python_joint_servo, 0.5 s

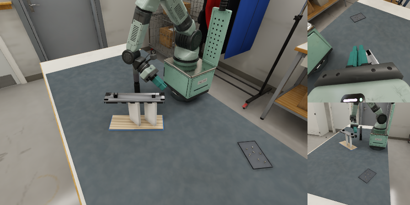R joints -13 36 -19 130 58 73 -4, 279 119 996, -38 74 -56, 80 56 20, 6. Camera 703 676 1482, -42 -64 -65, -84 55 0
arm.servo_j([-0.235, 0.622, -0.325, 2.260, 1.020, 1.276, -0.076])
arm.gripper.move(0.006)

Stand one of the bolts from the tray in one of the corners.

arm.servo_j([-0.096, 0.698, -0.317, 2.424, 1.341, 1.404, -0.031])
arm.gripper.move(0.000)
